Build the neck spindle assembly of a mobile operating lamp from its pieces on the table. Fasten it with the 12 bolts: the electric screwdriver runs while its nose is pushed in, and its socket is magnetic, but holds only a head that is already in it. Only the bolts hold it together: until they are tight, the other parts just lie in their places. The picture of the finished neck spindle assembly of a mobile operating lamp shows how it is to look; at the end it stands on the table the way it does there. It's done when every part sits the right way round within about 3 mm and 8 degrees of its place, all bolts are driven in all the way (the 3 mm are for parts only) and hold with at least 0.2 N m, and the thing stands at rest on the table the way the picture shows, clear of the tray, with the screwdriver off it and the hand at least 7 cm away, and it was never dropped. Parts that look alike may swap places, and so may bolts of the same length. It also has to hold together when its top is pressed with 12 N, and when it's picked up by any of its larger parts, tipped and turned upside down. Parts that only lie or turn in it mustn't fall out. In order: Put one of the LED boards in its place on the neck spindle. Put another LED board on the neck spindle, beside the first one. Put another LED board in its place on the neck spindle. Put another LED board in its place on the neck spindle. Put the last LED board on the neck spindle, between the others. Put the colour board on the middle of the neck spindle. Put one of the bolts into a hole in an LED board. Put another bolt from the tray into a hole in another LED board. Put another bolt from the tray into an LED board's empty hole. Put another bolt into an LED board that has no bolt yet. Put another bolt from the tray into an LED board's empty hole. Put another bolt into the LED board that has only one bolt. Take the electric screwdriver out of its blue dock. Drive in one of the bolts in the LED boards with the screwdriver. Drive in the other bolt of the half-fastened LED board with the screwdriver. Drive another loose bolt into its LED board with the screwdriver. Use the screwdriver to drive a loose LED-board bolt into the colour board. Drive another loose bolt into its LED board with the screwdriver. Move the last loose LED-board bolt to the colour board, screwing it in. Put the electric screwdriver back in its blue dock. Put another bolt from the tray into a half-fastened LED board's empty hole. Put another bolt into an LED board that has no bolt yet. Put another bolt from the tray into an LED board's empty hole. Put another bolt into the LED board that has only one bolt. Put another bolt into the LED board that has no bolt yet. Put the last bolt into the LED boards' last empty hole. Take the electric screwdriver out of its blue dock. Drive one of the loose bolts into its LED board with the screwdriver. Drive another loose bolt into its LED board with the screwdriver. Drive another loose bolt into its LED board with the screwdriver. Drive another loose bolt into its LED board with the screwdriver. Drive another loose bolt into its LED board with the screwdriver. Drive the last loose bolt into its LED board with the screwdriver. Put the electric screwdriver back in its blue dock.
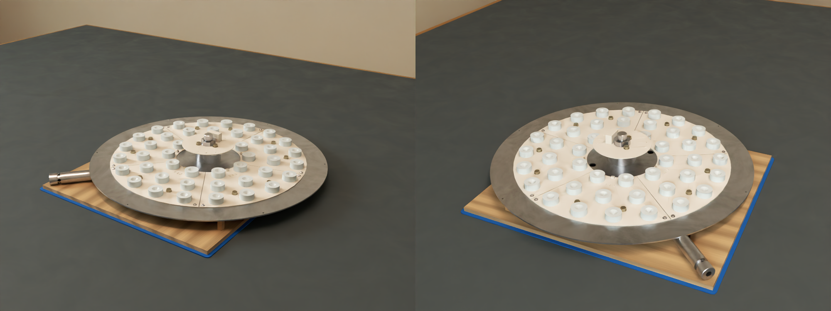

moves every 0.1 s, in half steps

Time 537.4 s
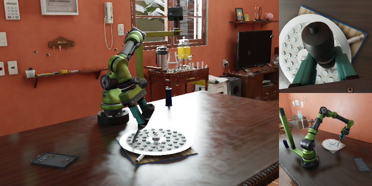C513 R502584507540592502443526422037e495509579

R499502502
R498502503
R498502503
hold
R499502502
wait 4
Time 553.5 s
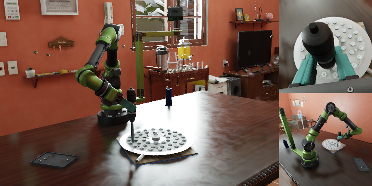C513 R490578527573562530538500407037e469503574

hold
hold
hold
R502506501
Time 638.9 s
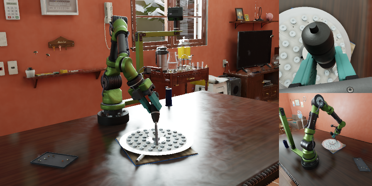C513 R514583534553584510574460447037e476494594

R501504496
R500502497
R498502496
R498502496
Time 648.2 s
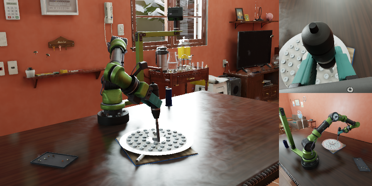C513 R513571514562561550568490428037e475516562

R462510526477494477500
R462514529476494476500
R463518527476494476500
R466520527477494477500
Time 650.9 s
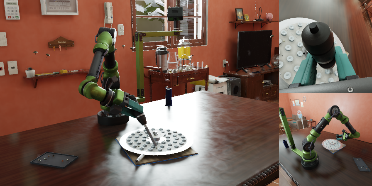C513 R496583527579551533560440447037e464507569

R502502497498500499500
R501504498
R501504498
R501502496
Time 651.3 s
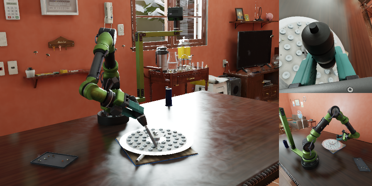C513 R497583526580551533560440448037e464507568

hold
R500500497
R498502499
R498502499
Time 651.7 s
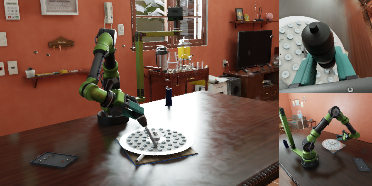C513 R497584526579551533560440448037e464508568

R501502498
R501502498
hold
hold
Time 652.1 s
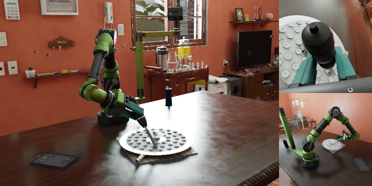C513 R497584526580551533560440448037e464508567

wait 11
R498498499
R497496500
R499494502
hold
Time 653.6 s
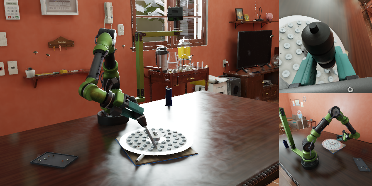C513 R497584526579551533560440448037e464508568

R499496502
R498494503
R496492502
R496492502
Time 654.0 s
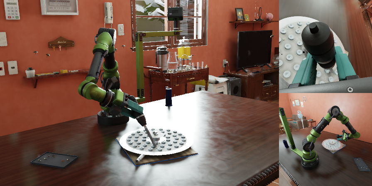C513 R496583526579551533560440448037e464507568

R496490502
R496488505
R496488505
R496490502
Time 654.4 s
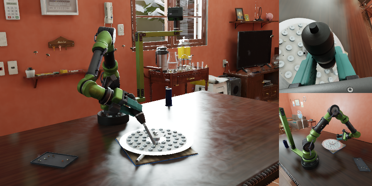C513 R495581527579551533560440448037e463506570

R496492502
R496494502
hold
hold
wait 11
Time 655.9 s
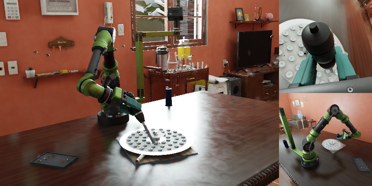C513 R495580527579551533560440448037e463506570

R503496500502500501500
R507488495505500504500
R513482490509502507500
R521480483514502511500
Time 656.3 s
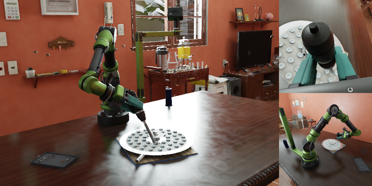C513 R497578526577553535563445444037e464506570

R529482477519504515500
R534482473524504519500
R537482473525504520500
R538482474524506521500
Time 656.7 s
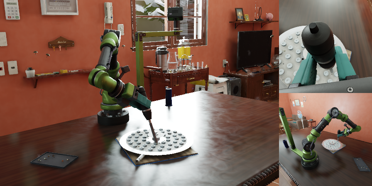C513 R504574520570557543568466434037e469509567

R538486474524506521500
R538490474522506520500
R537494476520506520500
R533496480518506519500
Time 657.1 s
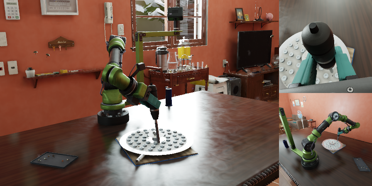C513 R513572515562561550568489428037e475516562

R525500484514504514500
R519504489510502510500
R512506494505502507500
hold
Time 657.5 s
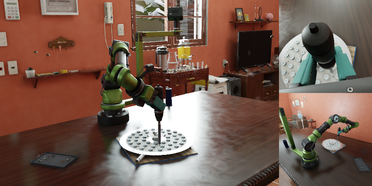C513 R516573513558562553567499426037e477521558

hold
hold
hold
hold
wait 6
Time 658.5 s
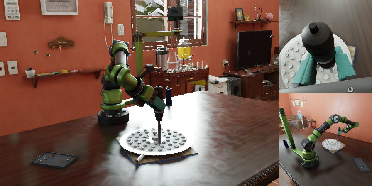C513 R516573513559562552567499426037e477521558

hold
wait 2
R500494500
R499482502503500500500
R499472507
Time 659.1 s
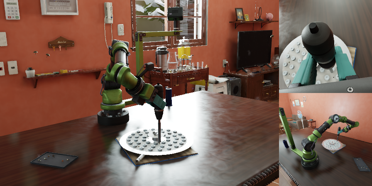C513 R516571513559561553567499426037e477521558

R501466524500500500500
R505466545
R509478560
R511490567e518452558
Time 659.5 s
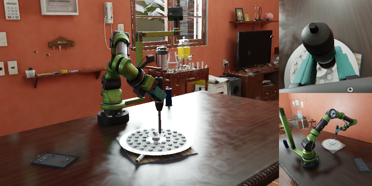C513 R517566524559561552567499426037e478511567

R512496563
R509502550
R505510532
R502514517
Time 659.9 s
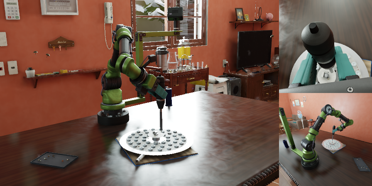C513 R519567533559561553567499426037e481505575

hold
hold
hold
hold
hold
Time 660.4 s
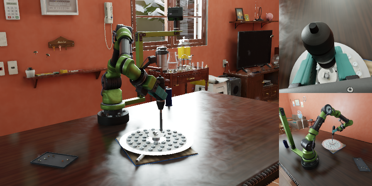C513 R519568533559561553567499426037e481505576

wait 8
R499498502
R495500506
R491500511
R490504510
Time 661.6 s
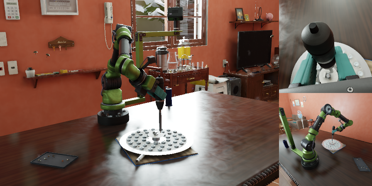C513 R518568535559561553567499426037e480504577

R491508508
R495508503
R497504500
hold
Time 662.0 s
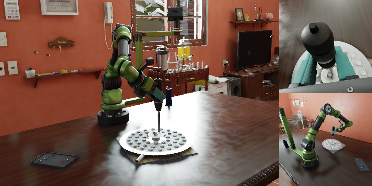C513 R517570536559561553567499426037e480504577

R500500500
R501502498
R500502500
R500502500
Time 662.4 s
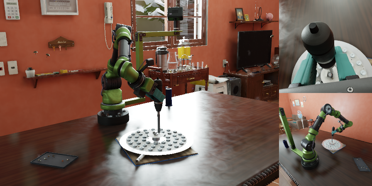C513 R517570536559561553567499426037e480504577

R500502500
hold
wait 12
R503498500
hold
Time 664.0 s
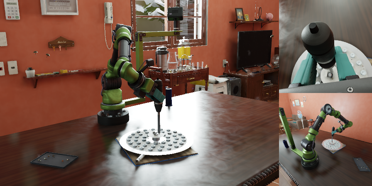C513 R517571536559561553567499426037e480504576

R502500501
R502502501
R500502500
R501502498
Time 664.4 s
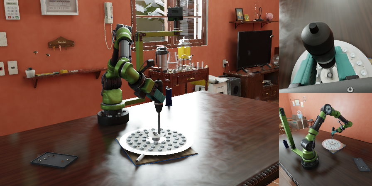C513 R517571536558562553567500426037e481504576

R501502498
hold
R501502498
hold
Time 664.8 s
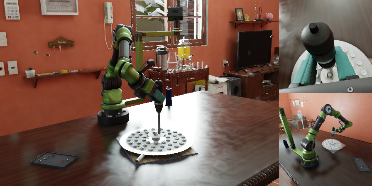C513 R518571536558561553567500426037e481505576

R496502502
R492502504
hold
hold
